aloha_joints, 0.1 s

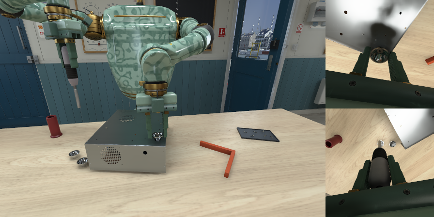R joints 112 54 -99 114 -116 109 58, 430 -244 330, 1 0 -100, 54 84 0, 31. L joints 84 2 -99 53 106 -85 79, 575 19 133, 11 0 -99, -1 100 0, 35. Torso joints 364. Base. Camera 978 -21 364, -93 13 -35, 15 99 -1
[1.463, 0.037, -1.725, 0.933, 1.843, -1.488, 1.384, 0.32, 1.947, 0.943, -1.728, 1.996, -2.018, 1.902, 1.004, 0.29, 0.364, 0.000, 0.000, 0.000]

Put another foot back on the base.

[1.457, 0.032, -1.725, 0.923, 1.838, -1.482, 1.377, 0.27, 1.949, 0.942, -1.727, 1.996, -2.017, 1.904, 1.003, 0.00, 0.364, 0.000, 0.000, 0.000]
